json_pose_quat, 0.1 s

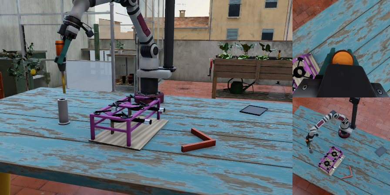R 490 -243 271, 32 -28 -91, -66 -75 0, 34. Camera 1343 339 364, -94 -25 -24, -26 97 1
{"arm": {"position": [0.490, -0.243, 0.271], "rotation": [0.076, 0.913, -0.346, 0.202], "gripper": 0.034}}

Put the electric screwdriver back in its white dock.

{"arm": {"position": [0.474, -0.266, 0.251], "rotation": [0.087, 0.903, -0.368, 0.204], "gripper": 0.000}}
